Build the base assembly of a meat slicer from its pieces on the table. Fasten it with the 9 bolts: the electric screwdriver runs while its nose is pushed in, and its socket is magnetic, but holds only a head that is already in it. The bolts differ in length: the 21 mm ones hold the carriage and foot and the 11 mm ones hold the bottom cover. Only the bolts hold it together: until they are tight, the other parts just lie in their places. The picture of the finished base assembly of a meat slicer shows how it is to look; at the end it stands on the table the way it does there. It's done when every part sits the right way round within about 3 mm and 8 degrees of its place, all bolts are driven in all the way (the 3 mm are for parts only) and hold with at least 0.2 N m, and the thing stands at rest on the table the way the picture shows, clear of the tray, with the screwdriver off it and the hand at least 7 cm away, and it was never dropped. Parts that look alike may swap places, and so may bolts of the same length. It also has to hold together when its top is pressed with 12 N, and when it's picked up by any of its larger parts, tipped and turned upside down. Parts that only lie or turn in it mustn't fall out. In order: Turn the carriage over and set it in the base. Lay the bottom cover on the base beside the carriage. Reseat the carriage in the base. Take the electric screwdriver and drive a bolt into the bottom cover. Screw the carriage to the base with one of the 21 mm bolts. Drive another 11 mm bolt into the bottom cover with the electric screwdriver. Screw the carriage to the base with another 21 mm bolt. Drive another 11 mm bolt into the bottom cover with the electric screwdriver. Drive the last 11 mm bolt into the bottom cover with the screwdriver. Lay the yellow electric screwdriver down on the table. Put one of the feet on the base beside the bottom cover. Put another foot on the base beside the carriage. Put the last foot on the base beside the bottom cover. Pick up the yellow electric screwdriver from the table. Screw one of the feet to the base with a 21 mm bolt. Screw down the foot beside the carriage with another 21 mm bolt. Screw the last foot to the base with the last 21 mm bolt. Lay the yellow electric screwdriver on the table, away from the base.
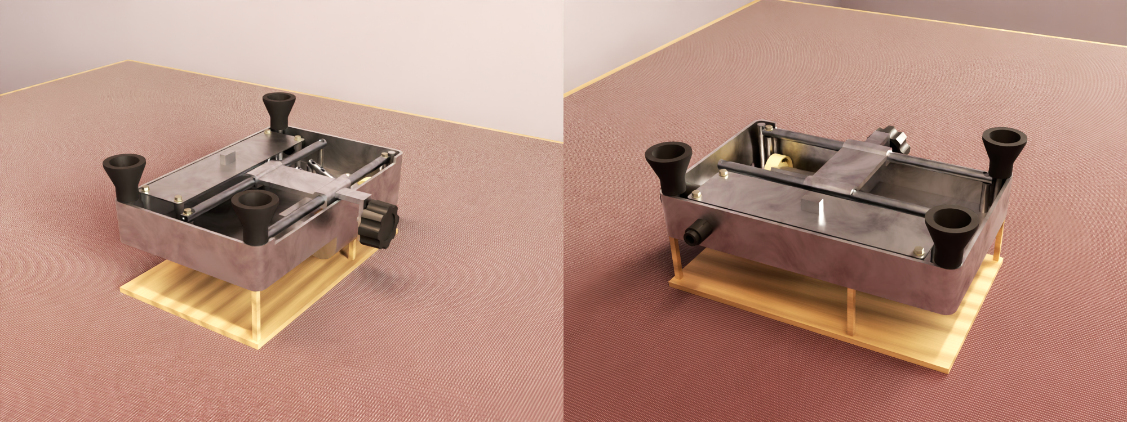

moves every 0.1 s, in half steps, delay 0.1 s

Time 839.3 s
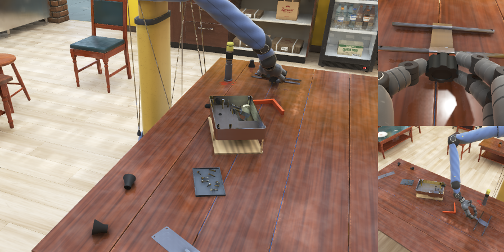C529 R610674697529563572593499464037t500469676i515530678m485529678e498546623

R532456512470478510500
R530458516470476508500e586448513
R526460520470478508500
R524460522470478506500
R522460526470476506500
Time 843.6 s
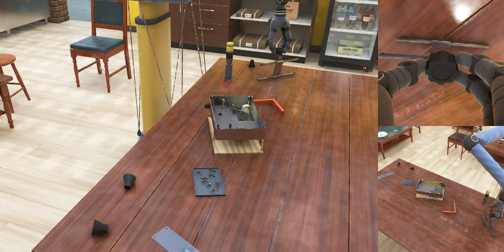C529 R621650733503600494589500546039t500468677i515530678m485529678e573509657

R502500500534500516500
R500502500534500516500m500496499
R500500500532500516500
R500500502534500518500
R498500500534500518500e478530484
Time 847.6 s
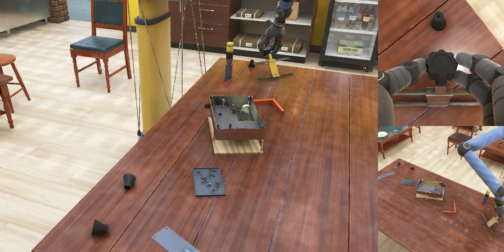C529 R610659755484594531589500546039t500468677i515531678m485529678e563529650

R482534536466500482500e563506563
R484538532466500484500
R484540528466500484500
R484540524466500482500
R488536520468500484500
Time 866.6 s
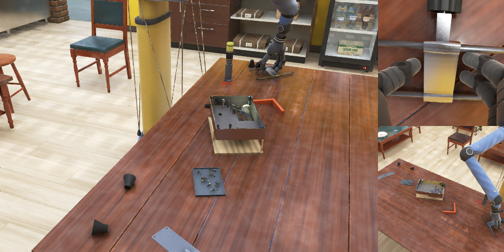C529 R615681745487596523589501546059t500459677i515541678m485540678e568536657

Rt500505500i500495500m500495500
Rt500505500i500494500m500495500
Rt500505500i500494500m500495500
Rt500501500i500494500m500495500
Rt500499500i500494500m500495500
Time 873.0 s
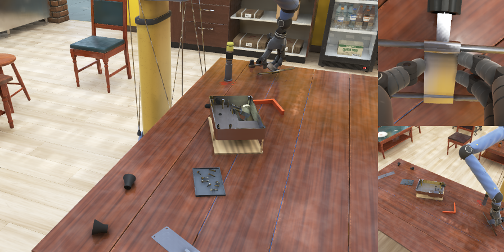C529 R615673744488597523590500544042t500467676i515532678m485532678e567533654

R508446446504530496500
R507456434504536496500
R507460432504536496500e428484445
R505460434504536496500
R505462432504538496500
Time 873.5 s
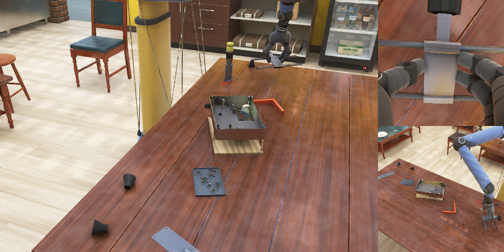C529 R618661728500596528599495516042t500467676i515532678m485532678e550526640

R501462428504538496500e422488455
R495466426504536498500
R493466422504536498500
R489466418504536500500e420490465
R487462416504538500500
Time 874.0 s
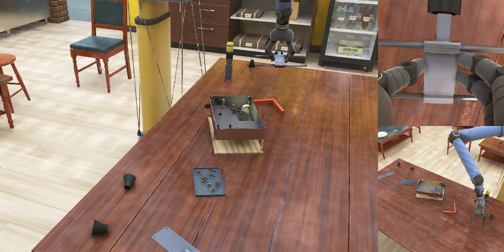C529 R618652707512595528598493480042t500467676i515532678m485531678e529523628

R487460414504536500500
R481462410504536502500e420484473
R479462408504536502500
R477468408502536502500
R473470408502534504500e430488485
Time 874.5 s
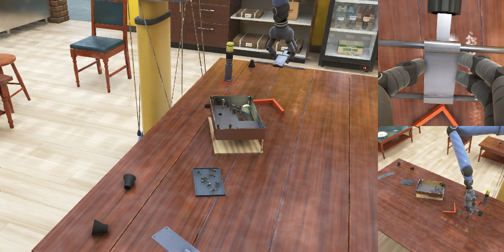C529 R614643682520594526585496448042t500467676i515532678m485531678e507518620

R471472410502532504500
R467474410502532504500
R459476410502530506500i500482494
R455472408500528506500e438486493
R455474410500528506500
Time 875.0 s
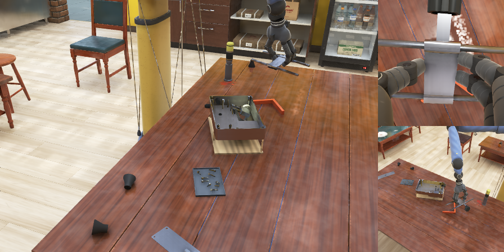C529 R605637656523595522566501425042t500467676i515532678m485531678e487515616

R457476410500528506500
R455478410500526508500
R457474410498524508500
R453476412498522508500
R449480414498522508500
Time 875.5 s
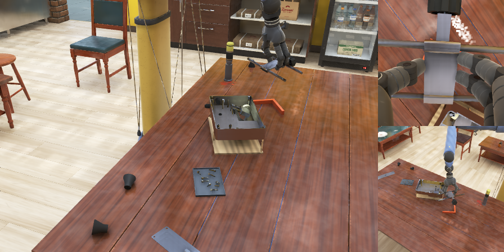C529 R593632631521596516546505411042t500467676i515532678m485531678e473513615

R447478416496522506500
R449476414496522506500e468490500
R449476414496522508500
R449480416496520508500
R445486416494518508500
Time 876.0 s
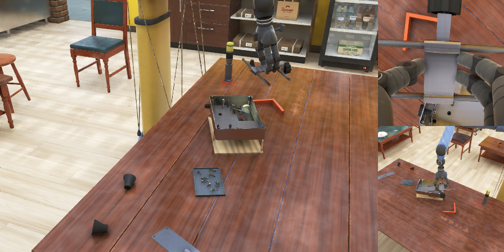C529 R579628607517598510526505404042t500467676i515532678m485531678e462510616

R443486414494516508500
R443486416494516508500
R447486424494516508500
R451490432494514508500
R460492442494512506500
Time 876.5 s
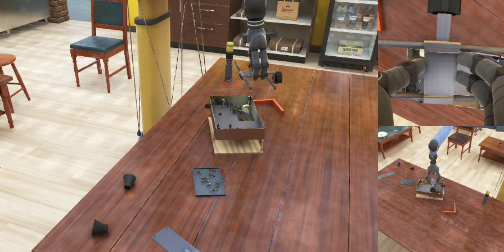C529 R564626584511599504511503401042t500467676i515532678m485531678e456510616

R468494454496510504500
R474496466496506504500
R484496478496504502500
R494494492
hold
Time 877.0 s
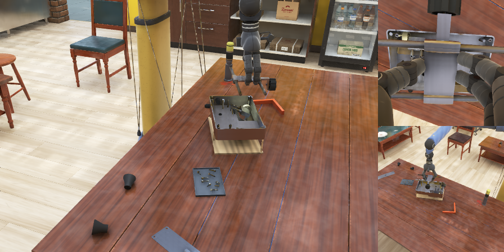C529 R557627573508600501504501400042t500467676i515532678m485531678e454510616

hold
hold
hold
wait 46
R498500504
R498522504
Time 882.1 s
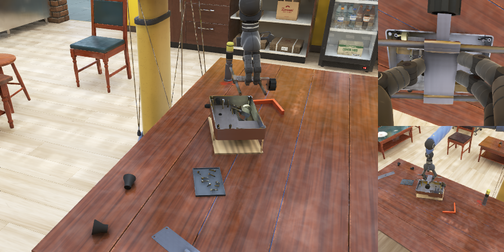C529 R557627573508600501504500400042t500467676i515532678m485531678e454510616

R498548506
R498570508i500482494
R498580508m500484496
R496574508498500498500
R496560508
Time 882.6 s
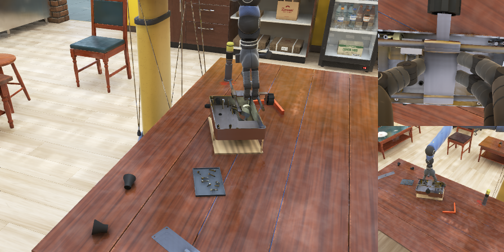C529 R557644574507600501504501400042t500467676i515532678m485531678e458514616

R494544508498498498500
R496534506e522512500
R498526506
R500520506
R498510504
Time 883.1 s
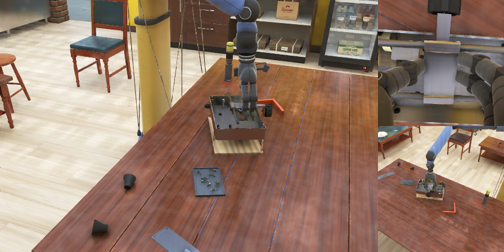C529 R557657575508600500505500400042t500467676i515532678m485531678e462517616

hold
hold
hold
hold
hold
hold
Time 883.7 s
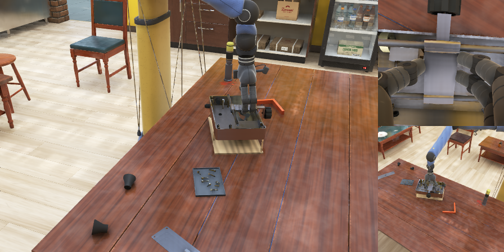C529 R557658575508600500505500400042t500467676i515532678m485531678e462518616

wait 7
R500494504
R502496504
R502500504
R502502504
R500502504
R498502504
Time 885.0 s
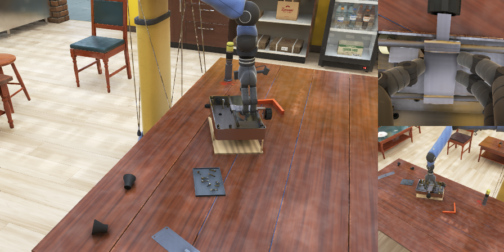C529 R558659575508600500505500400042t500467676i515532678m485531678e463519616

R498500502
R500500502
R500502502
hold
hold
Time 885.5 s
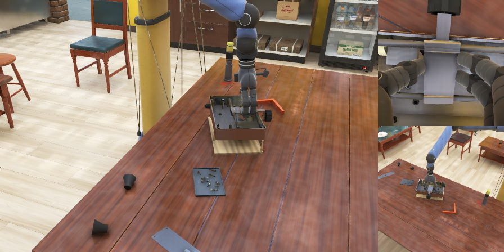C529 R558661575508600500505500400042t500466676i515531678m485531678e464520616

R498494504
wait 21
R496494502
hold
hold
R498494504
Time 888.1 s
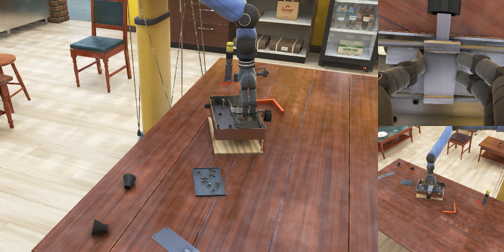C529 R557661575508600500505499400042t500467676i515531678m485531678e463520616

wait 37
R498498502t500512497i500490497m500491498
Rt500501500i500499500m500499500
Rt500499500i500501500m500501500
Rt500498500i500503500m500503500
Rt500497500i500504500m500504500
Rt500493500i500508500m500507500
Rt500492500m500507500
Rt500495500
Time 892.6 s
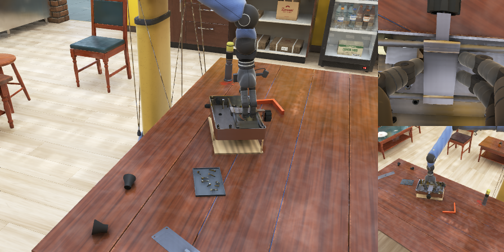C529 R557662575508600500505500400052t500462677i515536678m485536678e463520616

hold
hold
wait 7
R500492504
R500474502
R500452500
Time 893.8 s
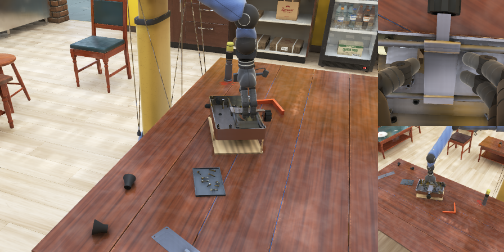C529 R557661575508600500505500400061t500457677i515541678m485541678e463520616

R498434500
R498426504
R498434504
R500446504
R500468504500500502500
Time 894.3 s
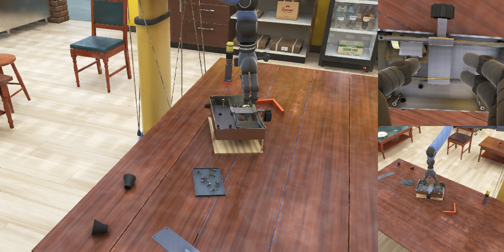C529 R557645575509600500505499400061t500457677i515541678m485541678e457515616

hold
hold
hold
hold
hold
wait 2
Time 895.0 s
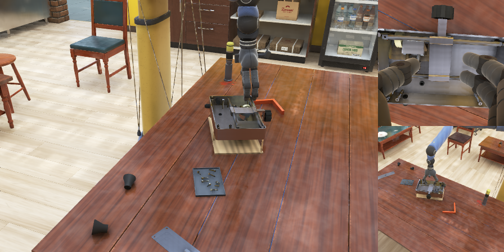C529 R557643575508600500505499400061t500457677i515541678m485541678e457514616

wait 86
B500499500
B500497500
B500495500
B500493500
B500490500
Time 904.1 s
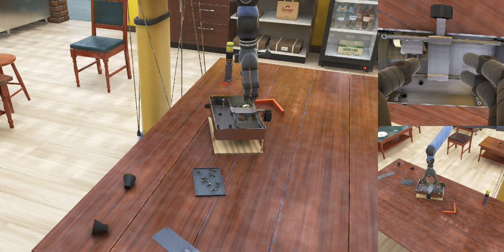C529 R557642574508600500505499400061t500457677i515541678m485541678e457514615

B500488500
B500486500
B500483500
B500481501
B500479501
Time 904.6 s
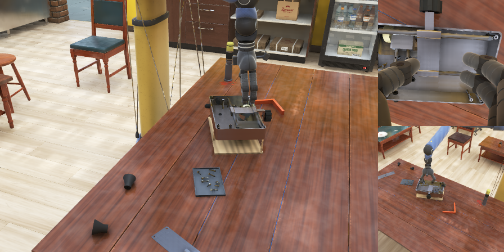C529 R554643568508600500505499400061t500457677i515541678m485541678e454514609

B500477500
B501474500
R498496502 B501473500
B500471500
B500469500
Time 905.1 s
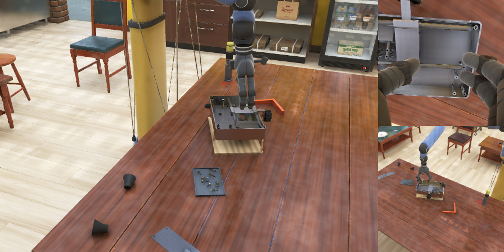C529 R550643556508600500505499400061t500457677i515541678m485541678e450514597

B500467501
B500466501
B500465500
B500463500
B500462500
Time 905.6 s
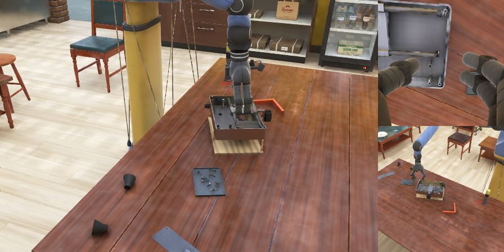C529 R545643539508600500505499400061t500457677i515541678m485541678e444514580

B501461500
B501460501
B500459501
B500459500
B500459500
